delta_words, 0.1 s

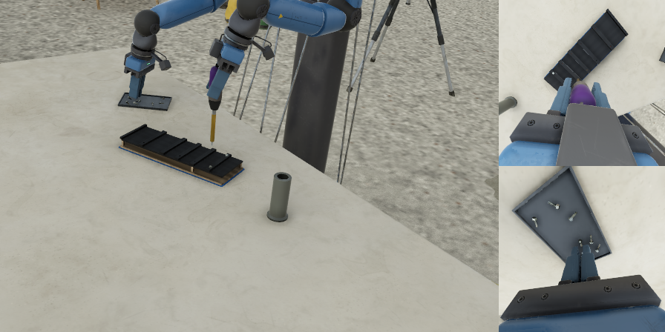R -279 705 1685, -16 99 6, -36 0 -93, 7. L -36 540 1354, -34 94 -4, -9 1 100, 38. Base. Camera 735, 5 48 88, 100 -9 0

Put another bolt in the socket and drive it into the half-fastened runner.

R right 0 open 1 L right 1 down 2 away 1 close 10 B500500500
